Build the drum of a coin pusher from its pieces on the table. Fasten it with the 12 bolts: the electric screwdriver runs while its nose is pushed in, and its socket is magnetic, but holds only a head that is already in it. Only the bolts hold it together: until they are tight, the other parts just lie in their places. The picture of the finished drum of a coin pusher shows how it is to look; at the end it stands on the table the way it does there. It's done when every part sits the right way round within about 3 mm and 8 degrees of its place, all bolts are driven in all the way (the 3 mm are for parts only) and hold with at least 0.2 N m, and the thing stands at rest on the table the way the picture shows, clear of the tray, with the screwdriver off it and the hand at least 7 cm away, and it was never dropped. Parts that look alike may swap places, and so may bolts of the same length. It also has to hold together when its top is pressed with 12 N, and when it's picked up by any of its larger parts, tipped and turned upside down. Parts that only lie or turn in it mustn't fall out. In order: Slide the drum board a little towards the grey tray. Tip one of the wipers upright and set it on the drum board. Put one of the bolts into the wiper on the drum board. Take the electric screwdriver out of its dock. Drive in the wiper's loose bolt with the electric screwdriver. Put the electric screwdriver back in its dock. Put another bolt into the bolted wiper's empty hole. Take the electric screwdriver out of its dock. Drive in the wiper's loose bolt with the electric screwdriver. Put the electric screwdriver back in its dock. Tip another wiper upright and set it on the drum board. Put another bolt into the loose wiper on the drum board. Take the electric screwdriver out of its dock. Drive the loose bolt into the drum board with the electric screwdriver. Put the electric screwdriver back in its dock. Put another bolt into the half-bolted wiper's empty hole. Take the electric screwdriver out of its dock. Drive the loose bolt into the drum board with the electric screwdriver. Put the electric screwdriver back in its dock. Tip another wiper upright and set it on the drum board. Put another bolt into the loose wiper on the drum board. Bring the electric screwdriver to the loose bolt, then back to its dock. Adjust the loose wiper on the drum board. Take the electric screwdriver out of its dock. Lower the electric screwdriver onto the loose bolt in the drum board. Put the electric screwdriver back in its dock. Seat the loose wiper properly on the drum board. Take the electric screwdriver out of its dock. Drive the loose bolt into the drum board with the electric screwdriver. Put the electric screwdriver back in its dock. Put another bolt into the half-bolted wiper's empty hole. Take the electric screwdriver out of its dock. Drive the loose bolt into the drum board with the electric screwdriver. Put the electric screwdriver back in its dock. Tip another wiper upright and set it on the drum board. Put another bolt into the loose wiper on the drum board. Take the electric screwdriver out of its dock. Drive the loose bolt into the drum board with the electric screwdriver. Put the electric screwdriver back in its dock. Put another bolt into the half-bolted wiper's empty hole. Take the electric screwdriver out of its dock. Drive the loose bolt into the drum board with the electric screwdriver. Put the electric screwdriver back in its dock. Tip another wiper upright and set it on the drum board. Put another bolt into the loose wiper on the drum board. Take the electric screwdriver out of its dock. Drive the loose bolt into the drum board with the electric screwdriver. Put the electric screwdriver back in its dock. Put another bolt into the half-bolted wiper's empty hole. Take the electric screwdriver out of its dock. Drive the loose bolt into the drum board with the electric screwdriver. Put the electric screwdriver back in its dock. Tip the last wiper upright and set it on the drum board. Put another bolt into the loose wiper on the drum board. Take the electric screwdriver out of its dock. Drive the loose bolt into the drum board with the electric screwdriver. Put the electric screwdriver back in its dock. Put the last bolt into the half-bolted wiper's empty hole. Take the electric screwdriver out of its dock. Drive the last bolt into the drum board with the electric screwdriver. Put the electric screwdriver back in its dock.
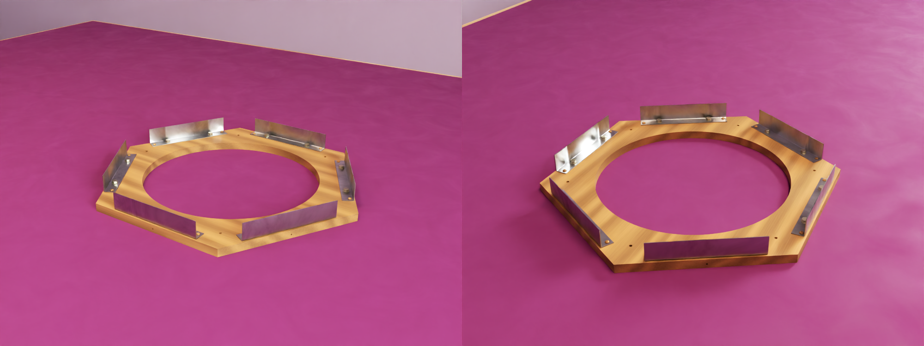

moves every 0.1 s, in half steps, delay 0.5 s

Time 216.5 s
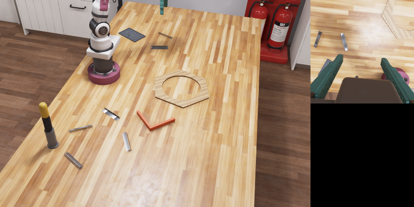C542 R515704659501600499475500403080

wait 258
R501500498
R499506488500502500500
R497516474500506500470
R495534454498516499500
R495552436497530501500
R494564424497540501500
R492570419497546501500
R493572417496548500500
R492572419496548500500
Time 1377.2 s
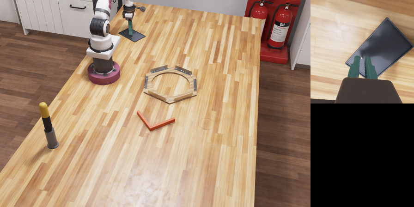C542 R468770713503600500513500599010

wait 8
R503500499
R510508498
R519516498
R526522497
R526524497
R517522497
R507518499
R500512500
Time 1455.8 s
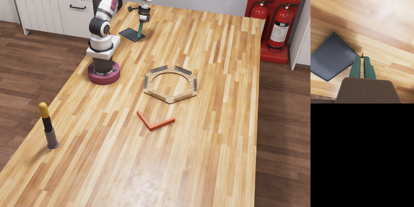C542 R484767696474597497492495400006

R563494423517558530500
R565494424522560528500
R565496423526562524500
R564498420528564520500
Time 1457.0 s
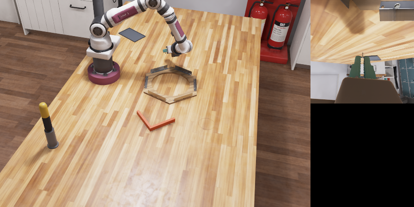C542 R520762651470555578406494468006

R566506421517568488500
R560514429511556490500
R547534452507532494500
R533544478
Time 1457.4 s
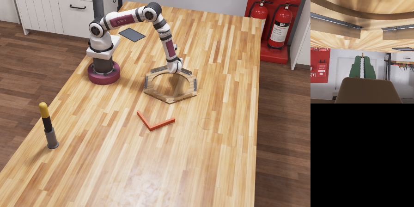C542 R532762637513536592401498514006

R518542495500504500500
R507532503
R503518504
hold
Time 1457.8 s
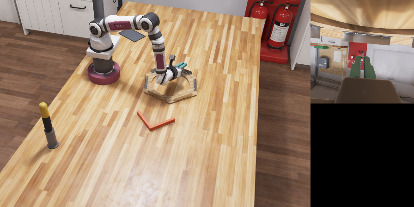C542 R546765622552523582415501553006

hold
hold
hold
hold
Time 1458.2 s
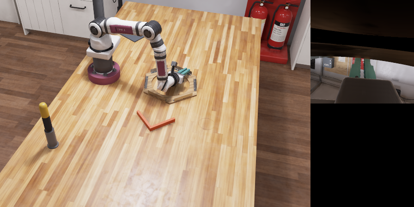C542 R548771622554523581416501555006

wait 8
R501502498
R504504497
R504504497
hold
R501502498
R500502500
R500502500
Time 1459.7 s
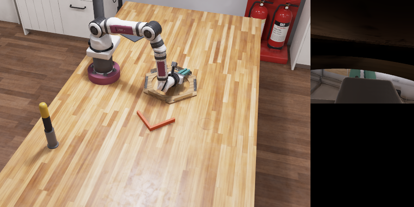C542 R548772621553523581416501555006

R500502500
R500504500
R500504500
R498504499
R499502497
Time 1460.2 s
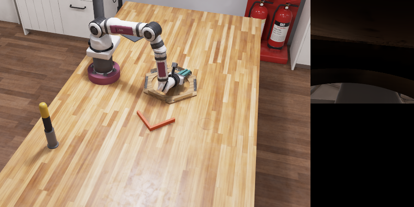C542 R549772621554523581416501555006

R499504497
hold
R500504500
hold
